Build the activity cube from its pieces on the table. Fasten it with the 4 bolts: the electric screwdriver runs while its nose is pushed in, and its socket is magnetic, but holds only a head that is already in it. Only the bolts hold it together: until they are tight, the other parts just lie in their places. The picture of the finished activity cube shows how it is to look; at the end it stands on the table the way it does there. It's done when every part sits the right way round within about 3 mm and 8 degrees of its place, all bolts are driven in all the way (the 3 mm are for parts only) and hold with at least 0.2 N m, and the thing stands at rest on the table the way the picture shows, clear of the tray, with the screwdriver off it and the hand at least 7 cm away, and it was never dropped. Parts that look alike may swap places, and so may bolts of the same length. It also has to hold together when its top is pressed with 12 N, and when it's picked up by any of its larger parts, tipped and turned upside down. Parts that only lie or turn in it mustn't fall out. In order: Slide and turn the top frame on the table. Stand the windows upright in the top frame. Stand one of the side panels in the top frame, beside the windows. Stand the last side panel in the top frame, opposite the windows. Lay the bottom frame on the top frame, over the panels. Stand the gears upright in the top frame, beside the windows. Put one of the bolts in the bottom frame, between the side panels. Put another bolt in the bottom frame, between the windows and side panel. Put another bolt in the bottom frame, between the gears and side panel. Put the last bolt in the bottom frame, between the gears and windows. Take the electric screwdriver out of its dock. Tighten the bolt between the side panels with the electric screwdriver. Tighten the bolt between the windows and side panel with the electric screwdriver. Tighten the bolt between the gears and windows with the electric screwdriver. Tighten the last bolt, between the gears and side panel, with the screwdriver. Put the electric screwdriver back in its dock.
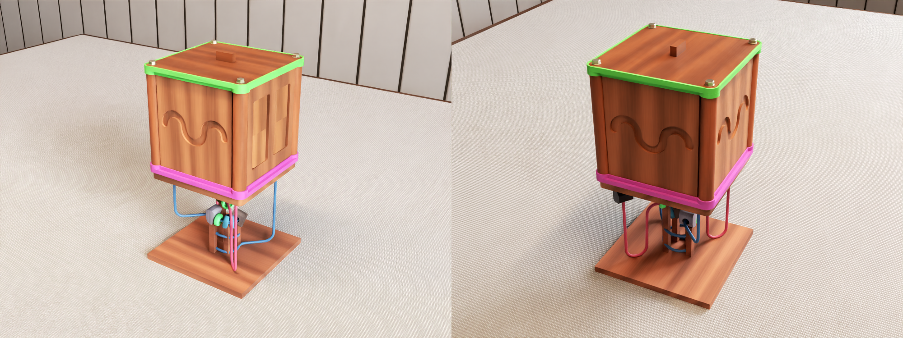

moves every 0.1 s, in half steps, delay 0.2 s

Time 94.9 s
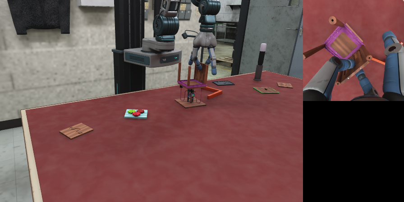C521 R566559520497600501593503537000t500493656i597500656m500512657r403500656e538454572

hold
hold
hold
hold
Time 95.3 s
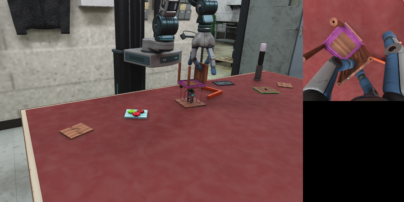C521 R565559520501600502593499538000t500493656i597500656m500512657r403500656e536454571

Rt500506496m500489494
R498502499t500499500m500500501
Rm500501500
hold
Rt500499500m500501499
